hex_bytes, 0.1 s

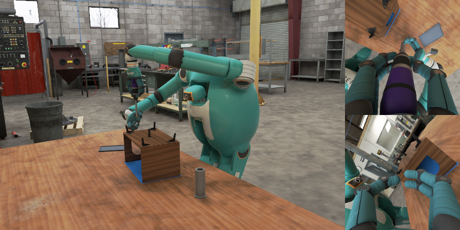R -201 380 1673, 37 0 -93, -54 82 -21, 7, tips 0 -13 130, 12 12 131, -12 11 131. L -206 225 1676, 4 100 3, -83 2 55, 21, tips 0 20 144, 12 -19 146, -12 -17 146. Base. Camera 1319, -1 20 98, 100 3 0

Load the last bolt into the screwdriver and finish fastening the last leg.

800800800800800800F0D8008008008008008008008008008157F27C17FC7FF7D4F4C800800800800800800800800800800800800
